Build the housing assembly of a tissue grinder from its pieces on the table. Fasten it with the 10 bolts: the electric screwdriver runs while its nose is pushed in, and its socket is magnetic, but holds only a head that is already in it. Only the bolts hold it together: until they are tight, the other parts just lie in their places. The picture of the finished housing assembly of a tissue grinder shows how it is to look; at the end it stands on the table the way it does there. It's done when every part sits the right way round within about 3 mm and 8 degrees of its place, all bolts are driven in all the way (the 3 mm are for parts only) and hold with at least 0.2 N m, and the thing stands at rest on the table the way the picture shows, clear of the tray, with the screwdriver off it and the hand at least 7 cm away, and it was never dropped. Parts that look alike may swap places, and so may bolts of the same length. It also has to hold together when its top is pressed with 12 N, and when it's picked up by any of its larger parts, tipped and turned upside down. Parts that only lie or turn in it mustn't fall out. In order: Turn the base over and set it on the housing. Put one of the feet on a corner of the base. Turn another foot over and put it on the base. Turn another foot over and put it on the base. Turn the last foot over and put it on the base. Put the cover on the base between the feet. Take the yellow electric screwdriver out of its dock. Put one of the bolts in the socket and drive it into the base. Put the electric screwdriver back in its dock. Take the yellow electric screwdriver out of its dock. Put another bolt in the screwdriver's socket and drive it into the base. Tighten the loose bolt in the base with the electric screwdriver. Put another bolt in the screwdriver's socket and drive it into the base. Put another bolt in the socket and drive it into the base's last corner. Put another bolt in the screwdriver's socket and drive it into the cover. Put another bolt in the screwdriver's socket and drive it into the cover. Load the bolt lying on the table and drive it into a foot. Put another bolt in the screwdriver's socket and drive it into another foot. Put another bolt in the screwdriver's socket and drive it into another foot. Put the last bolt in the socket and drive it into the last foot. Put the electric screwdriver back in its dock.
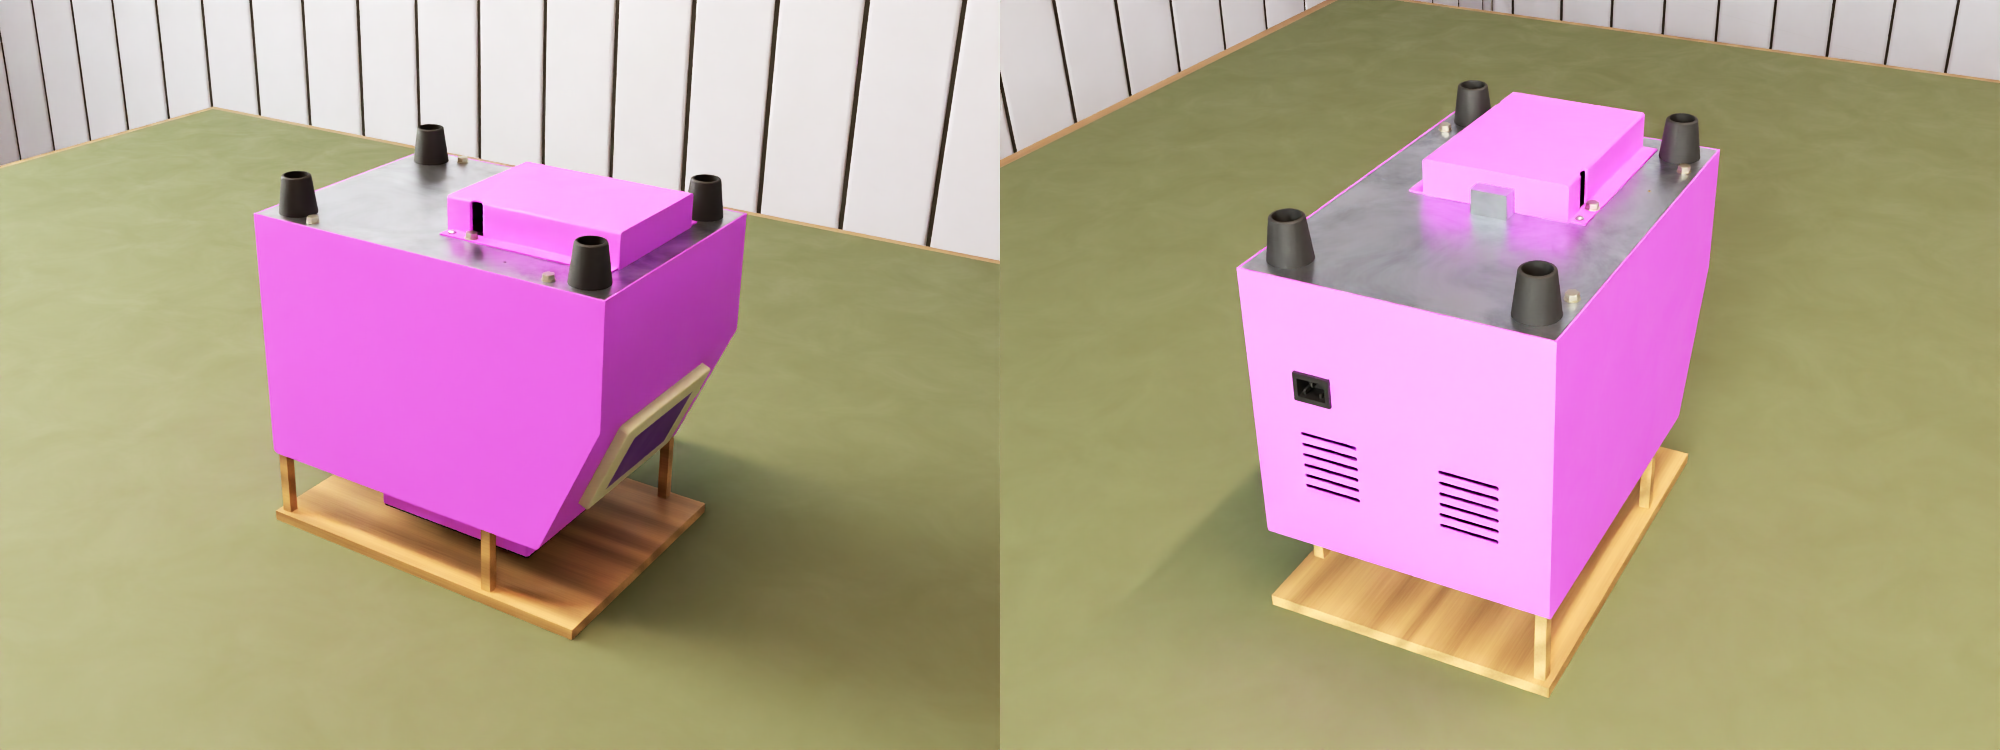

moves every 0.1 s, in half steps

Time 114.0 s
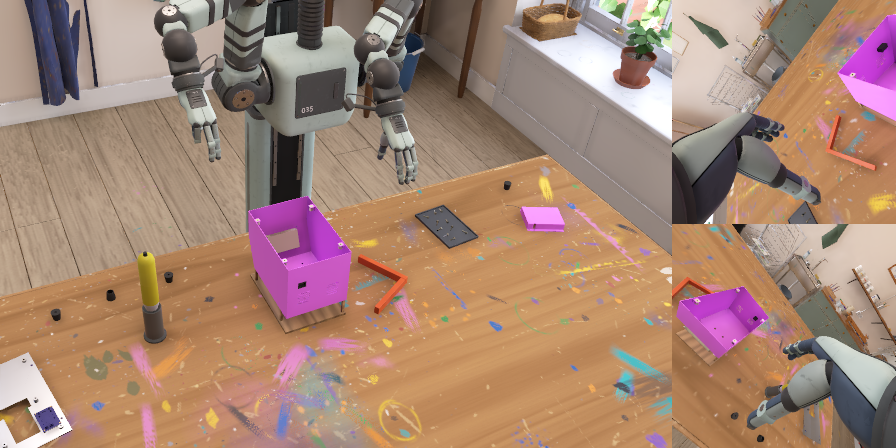C539 R446724579500600501548500412081t513489603i520589604m505589605r491534556e461668658 L545740590500600500453500588081t513510603i518411604m503411605r489410602e550680679

B491475514
B489471517
B488468519
B486464521
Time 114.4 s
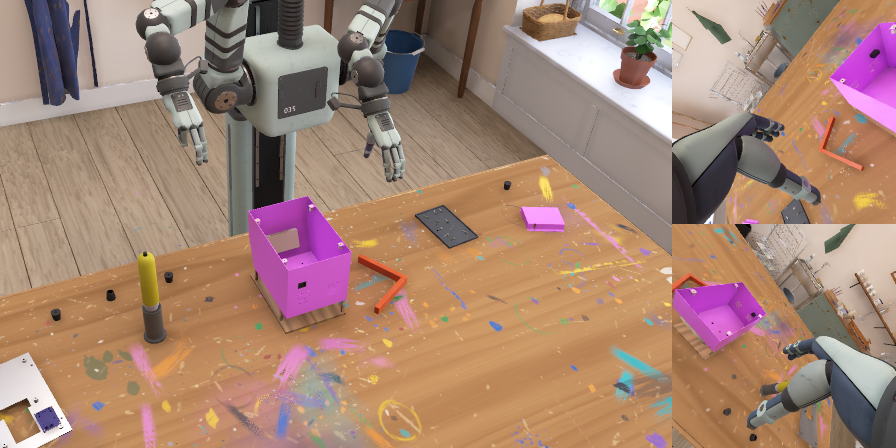C539 R439724575500600501552500415081t513489603i520589604m505589605r491534556e451668655 L538740591500600500449500586081t513510603i518411604m503411605r489410602e539680680

B485459523
B483455525
B482451527
B481449529
